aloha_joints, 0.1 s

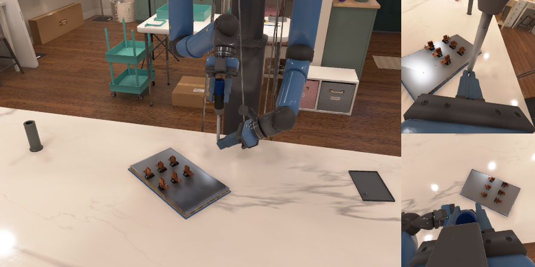R joints -46 -8 130 -22 -98 38, 391 -15 271, 52 1 -85, 0 -100 -2, 35. L joints -6 -6 83 59 -79 82, 379 -2 100, 0 -84 -53, -100 0 0, 3. Torso joints 785. Camera 1369 166 747, -83 -20 -52, -24 97 0
[-0.101, -0.104, 1.456, 1.030, -1.374, 1.436, 0.03, -0.794, -0.134, 2.264, -0.376, -1.704, 0.667, 0.37, 0.785]

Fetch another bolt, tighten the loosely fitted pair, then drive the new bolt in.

[-0.101, -0.105, 1.456, 1.030, -1.374, 1.436, 0.06, -0.794, -0.139, 2.257, -0.374, -1.691, 0.672, 0.00, 0.785]
